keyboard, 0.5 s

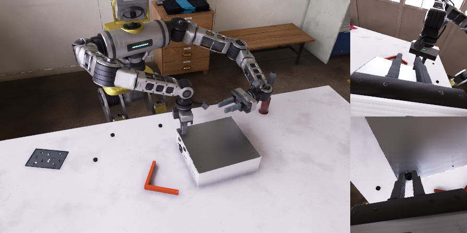R 36 852 915, 0 100 0, 21 0 -98, 16. L 196 740 924, -88 0 -48, -48 0 88, 30. Base. Camera 1710, 0 65 76, 100 0 0

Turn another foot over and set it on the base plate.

R> r7 z14
